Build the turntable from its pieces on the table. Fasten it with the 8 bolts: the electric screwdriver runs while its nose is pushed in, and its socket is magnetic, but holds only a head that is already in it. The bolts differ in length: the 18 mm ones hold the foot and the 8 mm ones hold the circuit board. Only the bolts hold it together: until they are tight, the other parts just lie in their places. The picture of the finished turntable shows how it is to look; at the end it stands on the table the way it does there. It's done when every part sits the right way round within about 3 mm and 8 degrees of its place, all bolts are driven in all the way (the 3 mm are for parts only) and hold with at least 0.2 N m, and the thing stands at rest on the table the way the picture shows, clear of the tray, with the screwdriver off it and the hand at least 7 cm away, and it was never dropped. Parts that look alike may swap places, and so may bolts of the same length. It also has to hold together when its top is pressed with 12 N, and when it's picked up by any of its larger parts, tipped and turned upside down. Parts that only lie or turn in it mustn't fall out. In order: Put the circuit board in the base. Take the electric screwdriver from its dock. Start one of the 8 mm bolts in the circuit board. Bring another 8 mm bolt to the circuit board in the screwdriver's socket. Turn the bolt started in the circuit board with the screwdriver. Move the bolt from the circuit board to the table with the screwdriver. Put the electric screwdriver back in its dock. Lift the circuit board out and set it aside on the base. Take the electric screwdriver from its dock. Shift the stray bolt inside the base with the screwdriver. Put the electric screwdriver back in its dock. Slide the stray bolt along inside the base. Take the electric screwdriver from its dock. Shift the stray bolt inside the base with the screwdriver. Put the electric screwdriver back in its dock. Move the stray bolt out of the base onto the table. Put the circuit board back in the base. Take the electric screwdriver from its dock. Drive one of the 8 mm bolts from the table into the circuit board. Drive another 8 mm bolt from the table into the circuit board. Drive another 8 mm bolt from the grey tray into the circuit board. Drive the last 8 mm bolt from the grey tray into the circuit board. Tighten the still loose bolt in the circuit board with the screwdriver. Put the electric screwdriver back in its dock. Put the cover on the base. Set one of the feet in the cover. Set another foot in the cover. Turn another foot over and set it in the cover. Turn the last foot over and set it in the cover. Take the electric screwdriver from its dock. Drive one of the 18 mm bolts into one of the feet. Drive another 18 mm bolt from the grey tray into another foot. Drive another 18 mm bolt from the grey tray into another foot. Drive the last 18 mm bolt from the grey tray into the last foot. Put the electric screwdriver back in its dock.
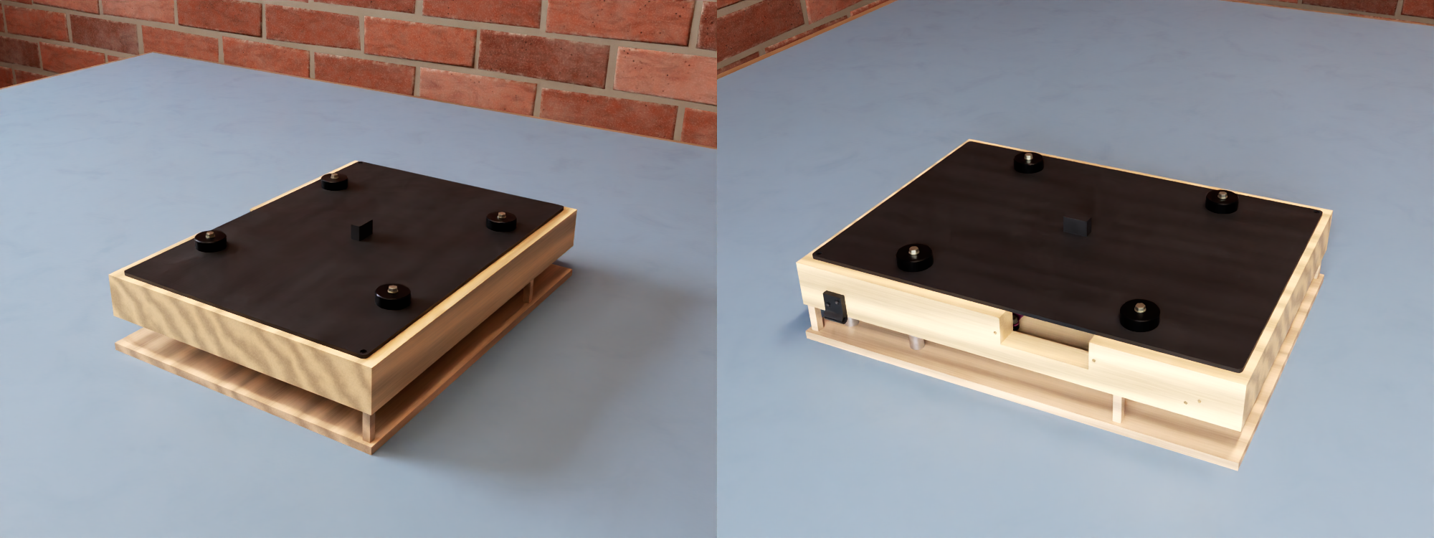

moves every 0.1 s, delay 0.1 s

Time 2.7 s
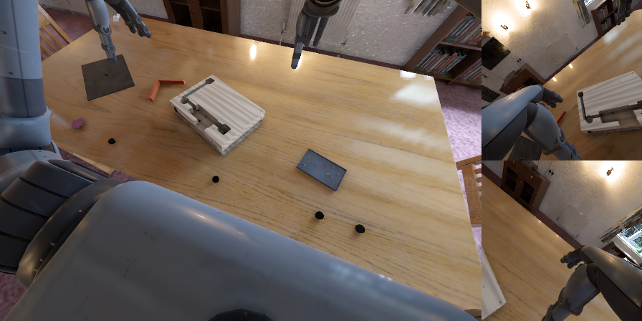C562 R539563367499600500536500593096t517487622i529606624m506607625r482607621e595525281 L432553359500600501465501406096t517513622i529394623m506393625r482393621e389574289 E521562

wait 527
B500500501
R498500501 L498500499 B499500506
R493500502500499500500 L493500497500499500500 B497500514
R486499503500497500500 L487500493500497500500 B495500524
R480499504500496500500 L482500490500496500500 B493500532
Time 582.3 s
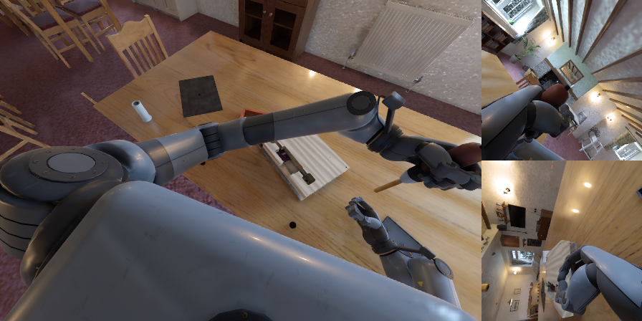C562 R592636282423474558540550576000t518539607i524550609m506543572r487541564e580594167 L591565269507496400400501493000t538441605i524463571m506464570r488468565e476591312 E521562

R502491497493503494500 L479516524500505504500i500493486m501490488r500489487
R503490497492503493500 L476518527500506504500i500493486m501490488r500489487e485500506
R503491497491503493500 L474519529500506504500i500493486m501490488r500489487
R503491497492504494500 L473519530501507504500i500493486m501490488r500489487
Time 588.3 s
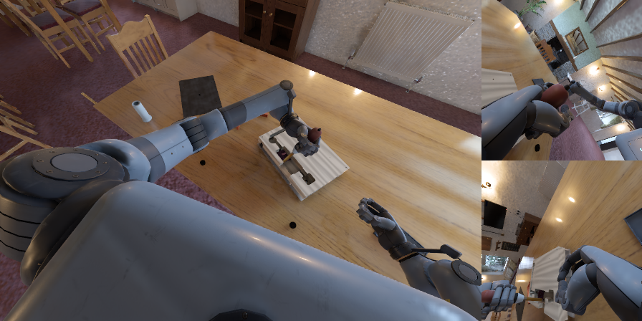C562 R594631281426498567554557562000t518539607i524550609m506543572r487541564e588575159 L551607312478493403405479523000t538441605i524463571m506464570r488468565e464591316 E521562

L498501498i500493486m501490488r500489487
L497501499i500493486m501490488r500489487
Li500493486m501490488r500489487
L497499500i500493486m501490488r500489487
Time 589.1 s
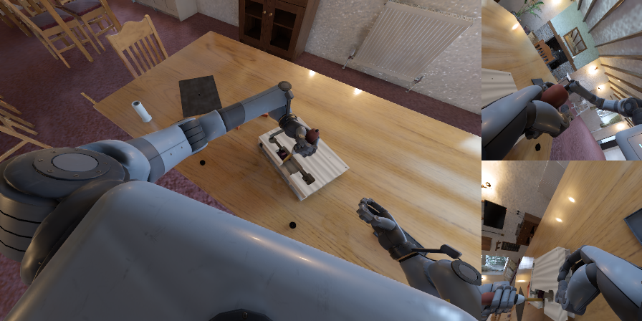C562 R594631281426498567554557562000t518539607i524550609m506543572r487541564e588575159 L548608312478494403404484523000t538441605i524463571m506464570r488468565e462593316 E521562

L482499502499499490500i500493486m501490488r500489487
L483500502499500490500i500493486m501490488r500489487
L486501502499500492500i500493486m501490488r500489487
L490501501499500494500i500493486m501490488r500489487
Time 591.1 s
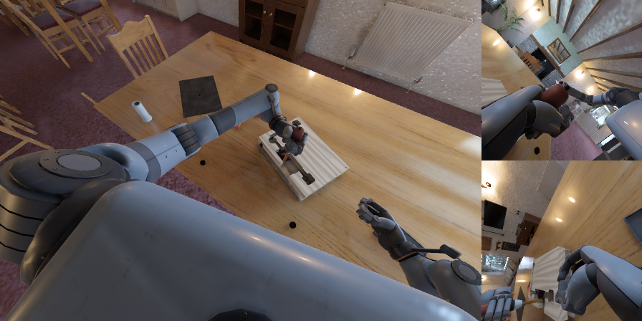C562 R594631281426498567554557562000t518539607i524550609m506543572r487541564e588575159 L540608313477497403403503523000t538441605i524463571m506464570r488468565e457595314 E521562

Li500493486m501490488r500489487
Li500493486m501490488r500489487
Li500493486m501490488r500489487
Li500493486m501490488r500489487
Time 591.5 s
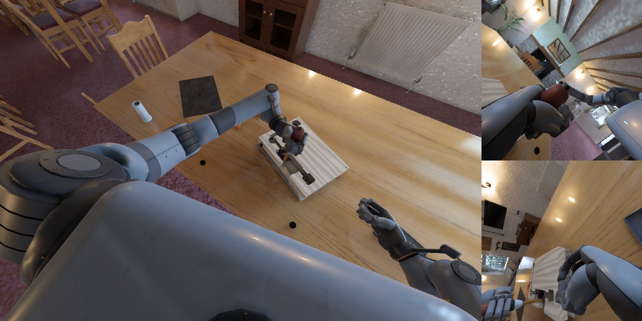C562 R594631281426498567554557562000t518539607i524550609m506543572r487541564e588575159 L540608313477497403403503523000t538441605i524463571m506464570r488468565e457595314 E521562

Li500493486m501490488r500489487
Li500493486m501490488r500489487
Li500493486m501490488r500489487
Li500493486m501490488r500489487
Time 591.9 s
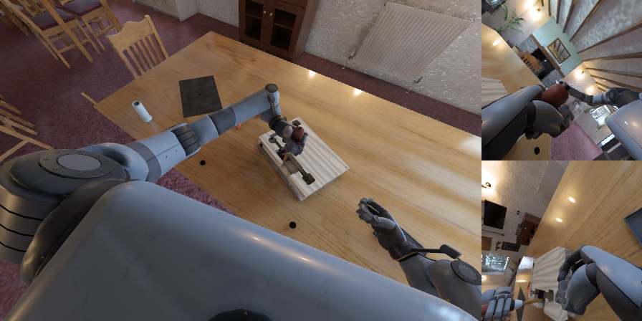C562 R594631281426498567554557562000t518539607i524550609m506543572r487541564e588575159 L540608313477497403403503523000t538441605i524463571m506464570r488468565e457595314 E521562

Li500493486m501490488r500489487
Li500493486m501490488r500489487
Li500493486m501490488r500489487
Li500493486m501490488r500489487
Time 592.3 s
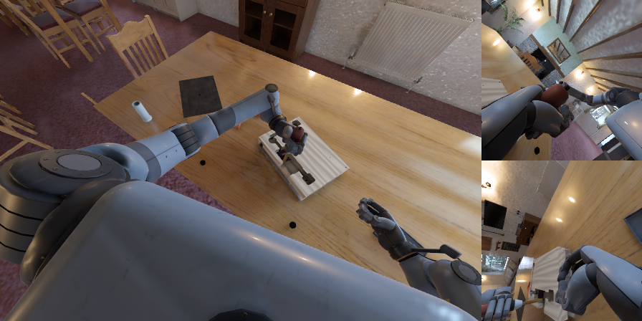C562 R594631281426498567554557562000t518539607i524550609m506543572r487541564e588575159 L540608313477497403403503523000t538441605i524463571m506464570r488468565e457595314 E521562

Li500493486m501490488r500489487
Li500493486m501490488r500489487
Li500493486m501490488r500489487
Li500493486m501490488r500489487
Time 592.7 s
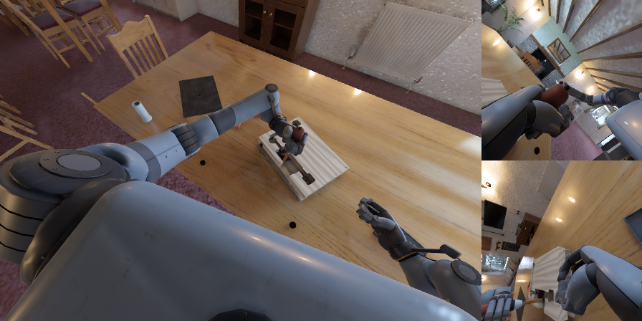C562 R594631281426498567554557562000t518539607i524550609m506543572r487541564e588575159 L540608313477497403403503523000t538441605i524463571m506464570r488468565e457595314 E521562

Li500493486m501490488r500489487
Li500493486m501490488r500489487
Li500493486m501490488r500489487
Li500493486m501490488r500489487
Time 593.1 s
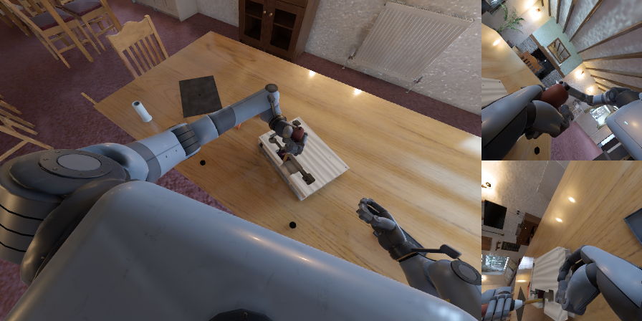C562 R594631281426498567554557562000t518539607i524550609m506543572r487541564e588575159 L540608313477497403403503523000t538441605i524463571m506464570r488468565e457595314 E521562

Li500493486m501490488r500489487
Li500493486m501490488r500489487
Li500493486m501490488r500489487
Li500493486m501490488r500489487
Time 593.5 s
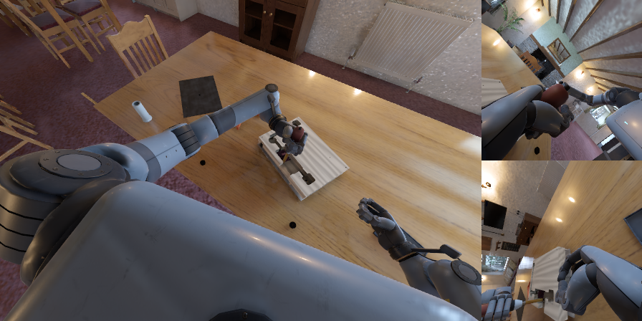C562 R594631281426498567554557562000t518539607i524550609m506543572r487541564e588575159 L540608313477497403403503523000t538441605i524463571m506464570r488468565e457595314 E521562

Li500493486m501490488r500489487
Li500493486m501490488r500489487
Li500493486m501490488r500489487
Li500493486m501490488r500489487
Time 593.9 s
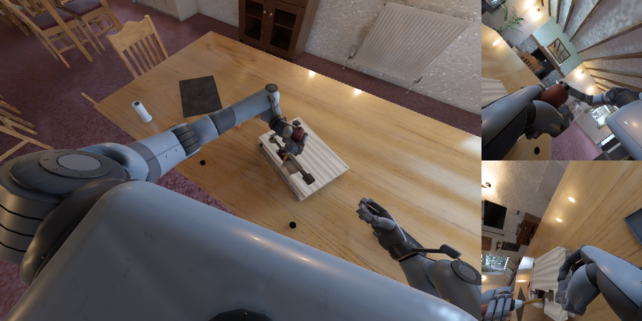C562 R594631281426498567554557562000t518539607i524550609m506543572r487541564e588575159 L540608313477497403403503523000t538441605i524463571m506464570r488468565e457595314 E521562

Li500493486m501490488r500489487
Li500493486m501490488r500489487
Li500493486m501490488r500489487
Li500493486m501490488r500489486
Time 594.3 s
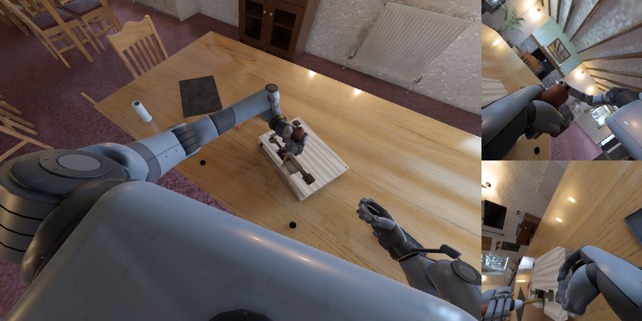C562 R594631281426498567554557562000t518539607i524550609m506543572r487541564e588575159 L540608313477497403403503523000t538441605i524463571m506464570r488468565e457595314 E521562

Li500493486m501490488r500489486
Li500493486m501490488r500489487
Li500493486m501490488r500489487
Li500493486m501490488r500489487
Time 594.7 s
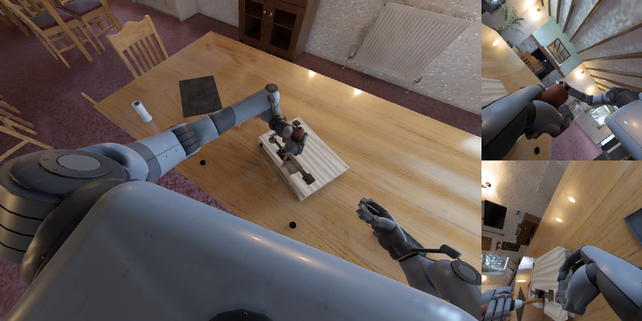C562 R594631281426498567554557562000t518539607i524550609m506543572r487541564e588575159 L540608313477497403403503523000t538441605i524463571m506464570r488468565e457595314 E521562

Li500493486m501490488r500489487
Li500493486m501490488r500489487
Li500493486m501490488r500489487
Li500493486m501490488r500489487
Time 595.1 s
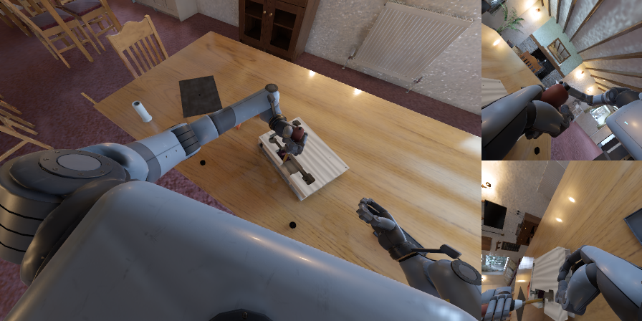C562 R594631281426498567554557562000t518539607i524550609m506543572r487541564e588575159 L540608313477497403403503523000t538441605i524463571m506464570r488468565e457595314 E521562

Li500493486m501490488r500489487
Li500493486m501490488r500489487
Li500493486m501490488r500489487
Li500493486m501490488r500489487
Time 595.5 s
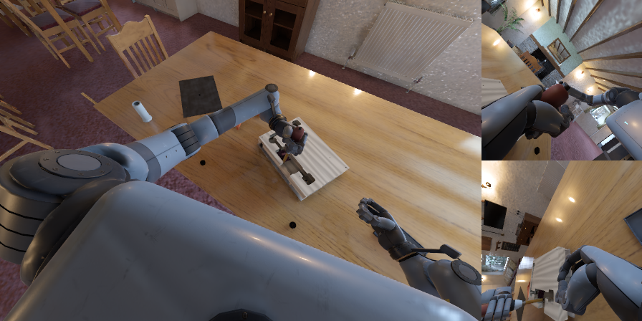C562 R594631281426498567554557562000t518539607i524550609m506543572r487541564e588575159 L540608313477497403403503523000t538441605i524463571m506464570r488468565e457595314 E521562

Li500493486m501490488r500489487
Li500493486m501490488r500489487
Li500493486m501490488r500489487
Li500493486m501490488r500489487
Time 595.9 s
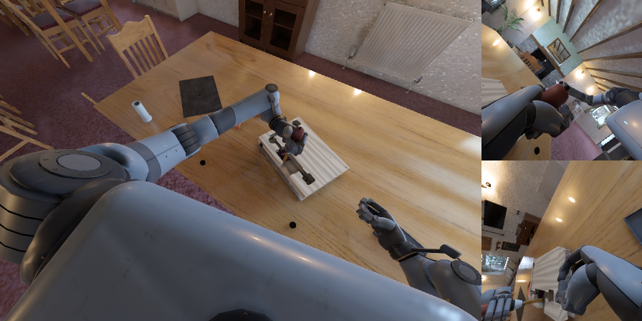C562 R594631281426498567554557562000t518539607i524550609m506543572r487541564e588575159 L540608313476497403403503523000t538441605i524463571m506464570r488468565e457595314 E521562

Li500493486m501490488r500489487
Li500493486m501490488r500489487
Li500493486m501490488r500489487
Li500493486m501490488r500489487
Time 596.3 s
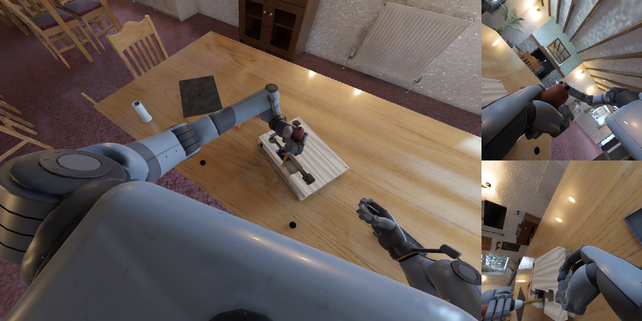C562 R594631281426498567554557562000t518539607i524550609m506543572r487541564e588575159 L540608313477497403403503523000t538441605i524463571m506464570r488468565e457595314 E521562

Li500493486m501490488r500489487
Li500493486m501490488r500489487
Li500493486m501490488r500489487
Li500493486m501490488r500489487
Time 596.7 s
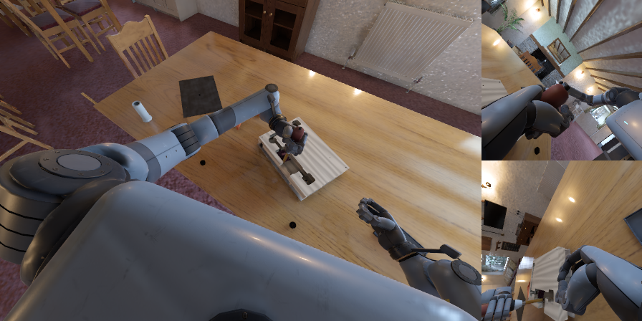C562 R594631281426498567554557562000t518539607i524550609m506543572r487541564e588575159 L540608313477497403403503523000t538441605i524463571m506464570r488468565e457595314 E521562

Li500493486m501490488r500489487
Li500493486m501490488r500489487
Li500493486m501490488r500489487
Li500493486m501490488r500489487
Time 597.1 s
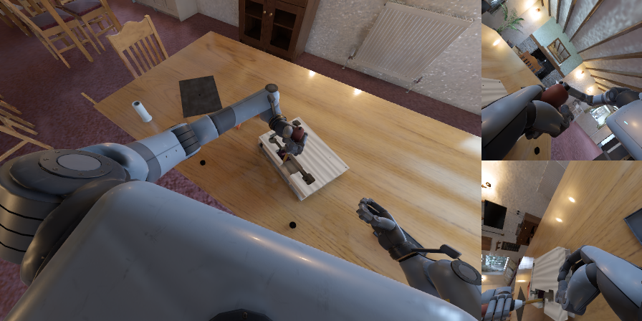C562 R594631281426498567554557562000t518539607i524550609m506543572r487541564e588575159 L540608313477497403403503523000t538441605i524463571m506464570r488468565e457595314 E521562

Li500493486m501490488r500489487
Li500493486m501490488r500489487
Li500493486m501490488r500489487
Li500493486m501490488r500489487
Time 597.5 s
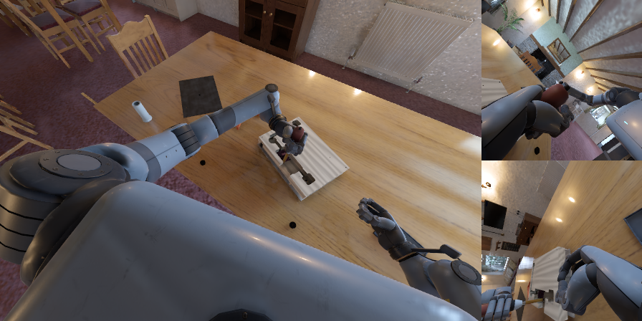C562 R594631281426498567554557562000t518539607i524550609m506543572r487541564e588575159 L540608313477497403403503523000t538441605i524463571m506464570r488468565e457595314 E521562

Li500493486m501490488r500489487
Li500493486m501490488r500489487
Li500493486m501490488r500489487
Li500493486m501490488r500489487
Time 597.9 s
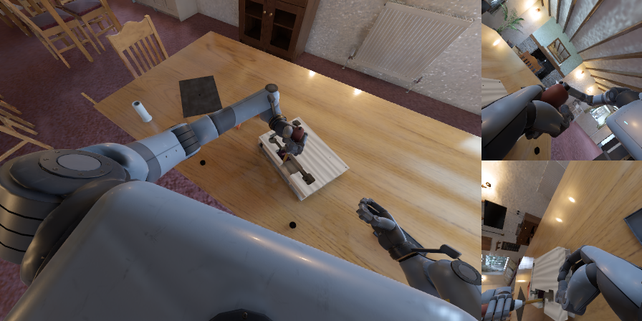C562 R594631281426498567554557562000t518539607i524550609m506543572r487541564e588575159 L540608313477497403403503523000t538441605i524463571m506464570r488468565e457595314 E521562

Li500493486m501490488r500489487
Li500493486m501490488r500489487
Li500493486m501490488r500489487
Li500493486m501490488r500489487
